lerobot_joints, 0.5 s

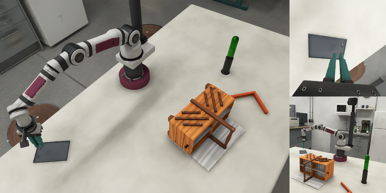R joints 92 68 43 -25 75 113, -34 -583 60, -7 -9 -99, -69 -72 12, 10. Camera 645 -603 921, -44 45 -78, 77 64 -6
{"j1.pos": 91.6, "j2.pos": 68.0, "j3.pos": 43.2, "j4.pos": -25.1, "j5.pos": 75.0, "j6.pos": 113.2, "grip.pos": 13}

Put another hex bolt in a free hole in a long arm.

{"j1.pos": 92.9, "j2.pos": 71.4, "j3.pos": 41.3, "j4.pos": -26.6, "j5.pos": 72.6, "j6.pos": 117.3, "grip.pos": 13}
